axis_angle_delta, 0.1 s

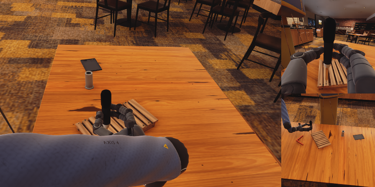R 507 -440 203, -6 100 -1, 100 6 1, 23, tips 0 -23 176, 15 22 178, -15 23 177. Base. Camera 274 -962 708, 46 67 -58, 86 -50 10

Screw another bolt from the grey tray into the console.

position: 0.1 0.0 -0.7; rotation: -0.97 0.26 0.06 0.7; gripper: 0.8; thumb: 0.0 2.2 -0.9; index: 0.0 -1.7 -0.6; middle: 0.0 -1.7 -0.7
base: 0.0 0.0 0.0
